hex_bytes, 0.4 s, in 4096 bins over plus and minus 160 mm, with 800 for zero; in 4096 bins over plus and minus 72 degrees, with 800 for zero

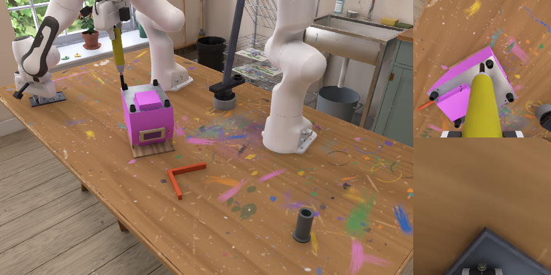R -754 719 1434, 0 100 0, -92 0 40, 1. L -300 340 1171, 1 100 0, 21 0 98, 34. Camera 735, 0 54 84, 100 0 0

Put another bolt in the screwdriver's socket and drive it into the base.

800800800800800800FFF7FF7F282C800800800FFF
